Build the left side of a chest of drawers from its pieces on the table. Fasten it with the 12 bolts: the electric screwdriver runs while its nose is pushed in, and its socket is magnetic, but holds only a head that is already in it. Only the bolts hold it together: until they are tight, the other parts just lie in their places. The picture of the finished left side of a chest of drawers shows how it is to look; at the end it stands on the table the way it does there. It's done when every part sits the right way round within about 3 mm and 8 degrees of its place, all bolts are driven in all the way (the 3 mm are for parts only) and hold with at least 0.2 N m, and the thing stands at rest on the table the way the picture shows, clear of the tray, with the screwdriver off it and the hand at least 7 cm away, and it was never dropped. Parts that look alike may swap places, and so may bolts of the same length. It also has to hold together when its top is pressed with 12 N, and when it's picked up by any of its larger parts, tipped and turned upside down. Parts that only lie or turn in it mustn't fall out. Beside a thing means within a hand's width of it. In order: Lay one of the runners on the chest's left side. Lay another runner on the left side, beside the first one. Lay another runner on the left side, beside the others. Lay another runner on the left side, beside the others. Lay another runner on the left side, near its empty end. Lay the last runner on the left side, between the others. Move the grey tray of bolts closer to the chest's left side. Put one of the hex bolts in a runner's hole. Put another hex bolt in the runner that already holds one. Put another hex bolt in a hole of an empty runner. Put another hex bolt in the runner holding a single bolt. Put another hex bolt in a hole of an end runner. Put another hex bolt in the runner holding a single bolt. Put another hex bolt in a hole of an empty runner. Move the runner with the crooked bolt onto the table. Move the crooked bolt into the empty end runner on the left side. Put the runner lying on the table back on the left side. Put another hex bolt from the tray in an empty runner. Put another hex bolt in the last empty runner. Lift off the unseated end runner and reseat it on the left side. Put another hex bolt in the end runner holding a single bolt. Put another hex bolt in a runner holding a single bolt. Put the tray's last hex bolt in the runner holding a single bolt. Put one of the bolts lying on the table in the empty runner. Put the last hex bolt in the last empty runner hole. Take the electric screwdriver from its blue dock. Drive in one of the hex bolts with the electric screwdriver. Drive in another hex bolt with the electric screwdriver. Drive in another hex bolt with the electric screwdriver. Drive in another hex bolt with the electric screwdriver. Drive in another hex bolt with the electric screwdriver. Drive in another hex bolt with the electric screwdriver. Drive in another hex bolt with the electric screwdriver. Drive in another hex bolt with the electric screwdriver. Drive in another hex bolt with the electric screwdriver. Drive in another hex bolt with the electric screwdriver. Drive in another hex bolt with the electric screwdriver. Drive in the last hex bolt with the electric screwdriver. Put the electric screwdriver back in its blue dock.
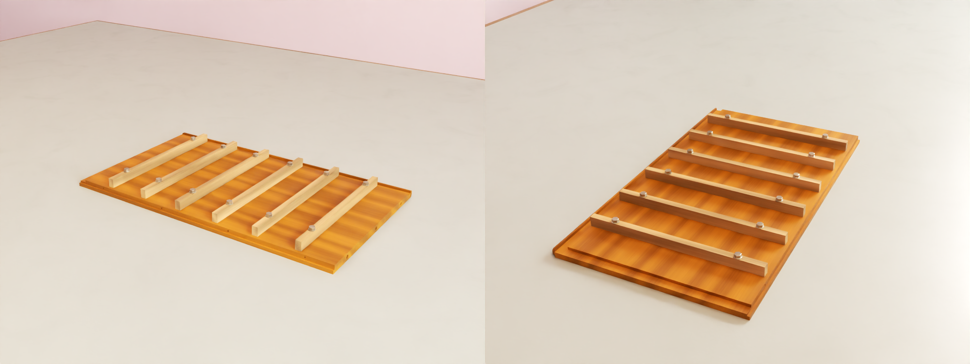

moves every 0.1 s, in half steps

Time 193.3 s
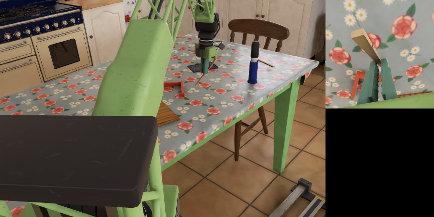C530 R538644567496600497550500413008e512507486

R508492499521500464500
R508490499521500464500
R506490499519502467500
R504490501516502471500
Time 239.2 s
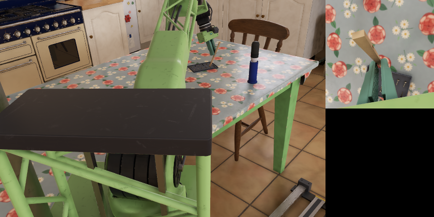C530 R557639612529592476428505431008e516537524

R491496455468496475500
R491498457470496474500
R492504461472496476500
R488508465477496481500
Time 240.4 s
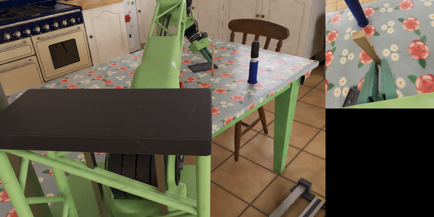C530 R554643600551572453432501427008e506546529

R500502500
hold
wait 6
R500500500500500500522
hold
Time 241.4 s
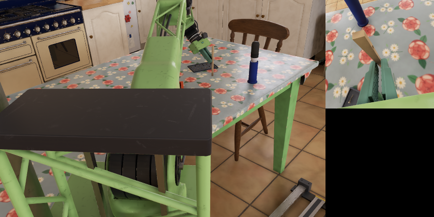C530 R554643600551572453432501427011e506546529

hold
hold
hold
R500500500500496500500
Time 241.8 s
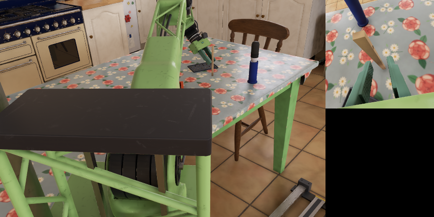C530 R554643600551572453432501427030e506546529

R500500500500492500500
R500500500500484500500
R500502502500478500500
R498498502500470500500
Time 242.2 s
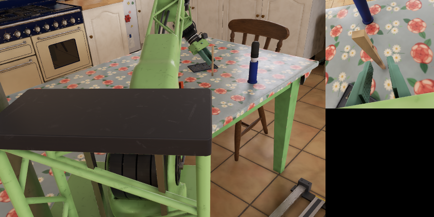C530 R554643600557572460442500418030e504542527

R498500502500464500500
R500498502502462500500
R500500502502462500500
R500500502500460500500
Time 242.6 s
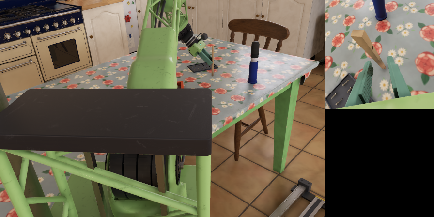C530 R554644600566571478467501405030e501532524

R498500502500460500500
R500500502500462502500
R498500502500462502500
R498500502500462500500
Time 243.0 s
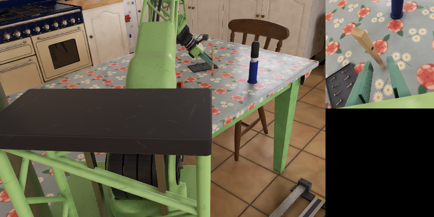C530 R554644601570572497496500400030e500522519

R498500500500462500500
R498500500500462500500
R500498500500462502500
R498500502500460502500
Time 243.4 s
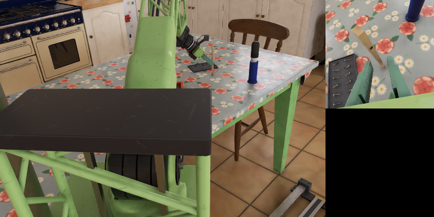C530 R554644601568572514520500402030e500514515

R500500502500460500500
R498500500500462500500
R498500502500462502500
R500498502502462502500
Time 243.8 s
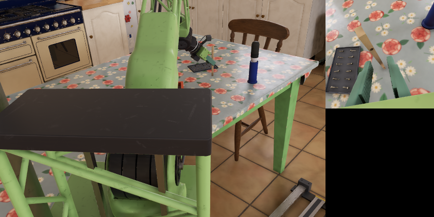C530 R554643602560572535551500414030e504508510

R500502500502462500500
R500502500500466500500
R498500500500470502500
R498498500500476502500
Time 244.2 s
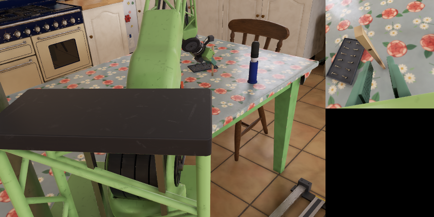C530 R554644602550571549570501428030e508504507

R500500498500484500500
hold
R500502500500498500500
hold
hold
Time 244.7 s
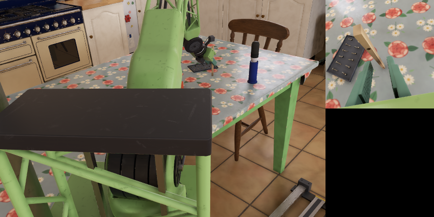C530 R554644602547571552573501432030e510503506

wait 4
R500500500500500500470
hold
hold
hold
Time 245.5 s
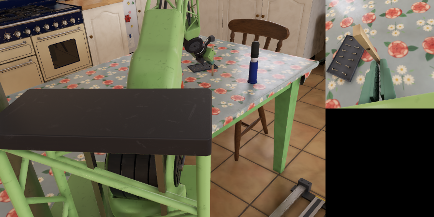C530 R554644602547571551573501432005e510503506

hold
hold
hold
hold
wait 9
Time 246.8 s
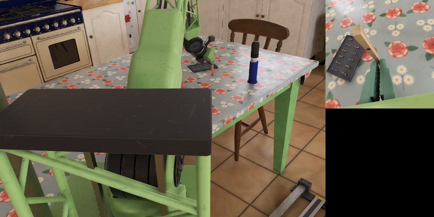C530 R554644602547571551573501432004e510503506

R500492502
R502484502
R502472500
R500464498498498500500
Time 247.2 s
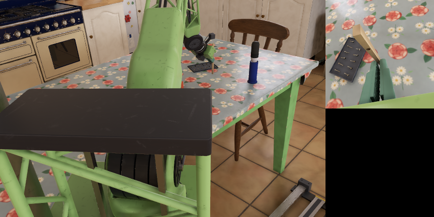C530 R554640602547572551573501432004e510501504

R488464486492496501500
R475472472486492502500
R463488455478488503500
R458502440472484504500
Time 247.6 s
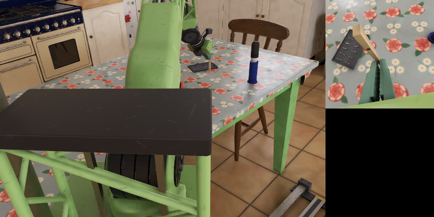C530 R549635595543578546578494438004e508494499

R454510438473484506500
R452512443473486506500
R451512445472486504500
R453512445472484504500
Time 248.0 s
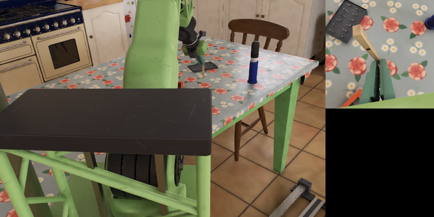C530 R540637584536586535584486447004e504489495

R452510443472484504500
R452510441470484505500
R450512437468484505500
R449512431468484505500
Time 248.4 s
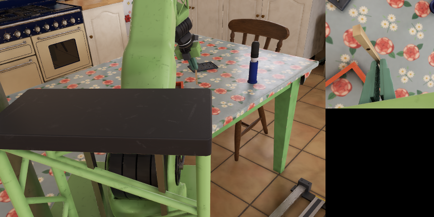C530 R528639570529594518591479463004e500485493

R446510428466482505500
R444510428464480506500
R442512428462480506500
R442512430462482506500
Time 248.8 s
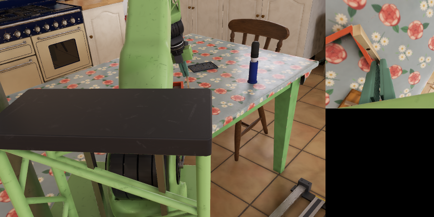C530 R516641555525597498595475482004e495484492

R446510430464482506500
R448510429464480506500
R446510426464480506500
R443510424462482506500
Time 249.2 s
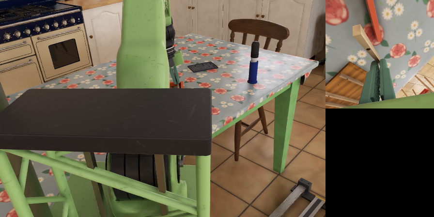C530 R507643542523595480597477500004e488484493

R443506424462482506500
R444508426464480506500
R444510428464480506500
R444510430464482504500
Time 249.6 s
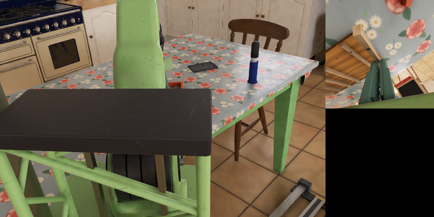C530 R493645525524587458596484521004e480487496

R445510432464482504500
R449510431464482506500
R453510433464482506500
R460516441470484505500
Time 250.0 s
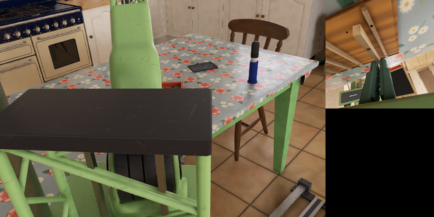C530 R482647511528576441593495537004e470492500

R468524454476488504500
R479530469484492502500
R485534484492496501500
R493528493
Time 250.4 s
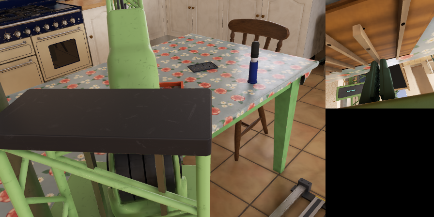C530 R478653505530570435591500542004e464499505

R498522498
R500514500500500500500
R500506500
R498504500
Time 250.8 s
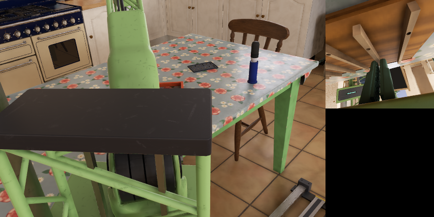C530 R478656505530570435591500542004e464502507

hold
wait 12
R500502500
R500504500
R500504500
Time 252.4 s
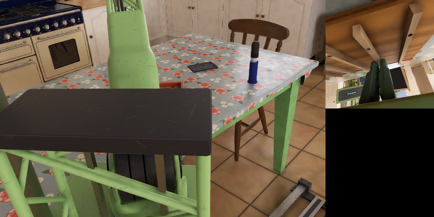C530 R478657505530570435591500542004e463503507

R500504500
R500504500
R500504500
hold
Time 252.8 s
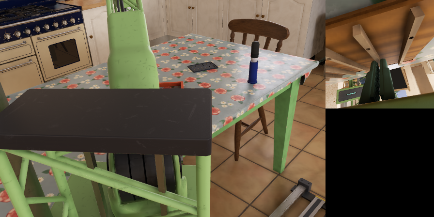C530 R478657505530570435591500542004e463503507

R500504500
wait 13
R500504500500500500514
R500504500500500500512
hold
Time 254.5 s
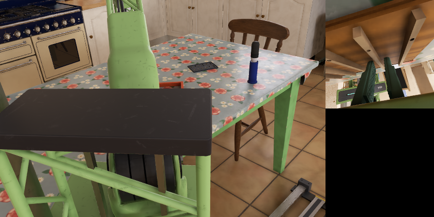C530 R478658505530570435591500542018e463504508

hold
hold
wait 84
R500498500
R500492500
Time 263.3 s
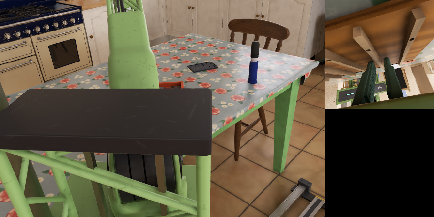C530 R478658505530570435591500542018e463504508

R500484500
R503472504500498500500
R508462511500496502540
R517458528503492506540
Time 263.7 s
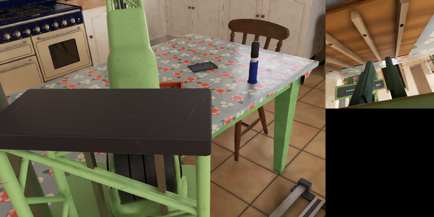C530 R478652506530570436590501543024e464499505

R528462546503486508540
R537472569506480511540
R546478584506474515540
R551478595506472515536
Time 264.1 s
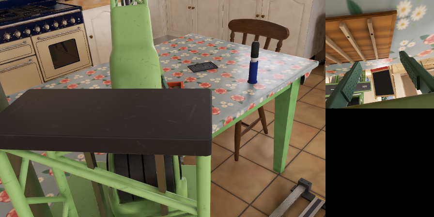C530 R486646520532575443583506555082e470495502

R552480599508470515500
R552486599509470517500
R550490595509470517500
R550494595508470515500
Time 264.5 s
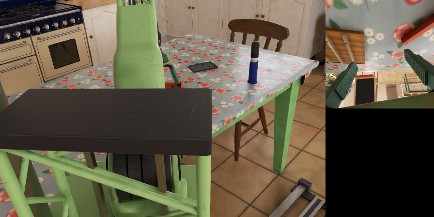C530 R498642543534583455566513574103e477495502

R546496596508470515500
R546498598509470517500
R546500598509470517500
R548500598509470517500
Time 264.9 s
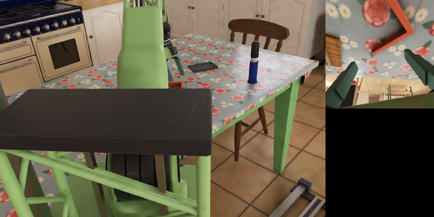C530 R506641561532588466550515585103e485498505

R548504598509470517500
R551504595511470517500
R555502593511470517500
R555502595509470517500
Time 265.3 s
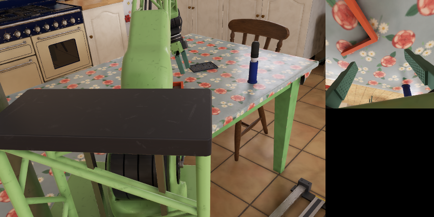C530 R519641584526594479525515596103e493504509

R552506597509470517500
R548504600509470517500
R548504598509470517500
R550510597511470517500
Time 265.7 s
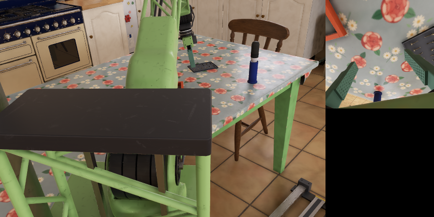C530 R529642604517598488502511599103e503514514

R550514597511470517500
R548518598509470517500
R545524592509472517500
R539524583508476515500
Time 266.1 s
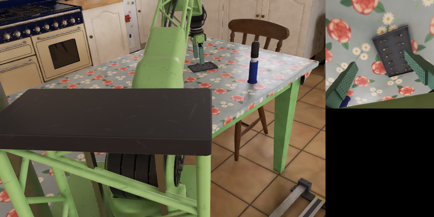C530 R537644622508600496482506598103e513531522

R533518570508480511500
R522516551506486509500
R513510530503492506500
R506506513502496502500
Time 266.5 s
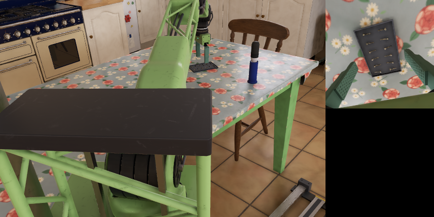C530 R543647633502600499471501596103e518546526

hold
hold
hold
hold
hold
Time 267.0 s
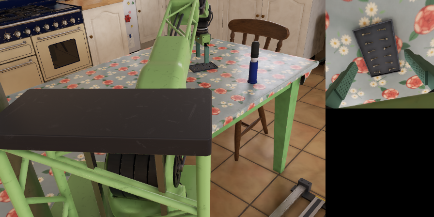C530 R543647633502600500471500596103e518546526

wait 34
R502502500
R502510500
R502520500
R502532500
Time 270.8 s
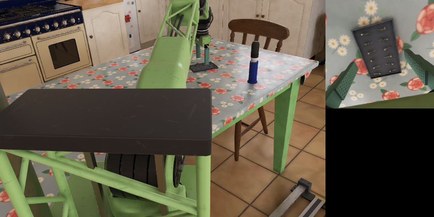C530 R543650633502600500471500596103e519547527

R502536500
R502532498
R500524498
R498516498
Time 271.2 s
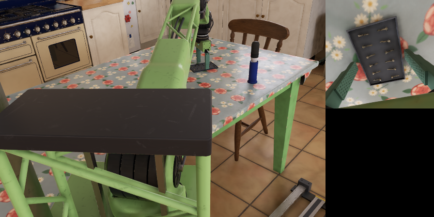C530 R543657633502600500471500596103e519550528

R498514500
R500510500
R502510500
R502508500
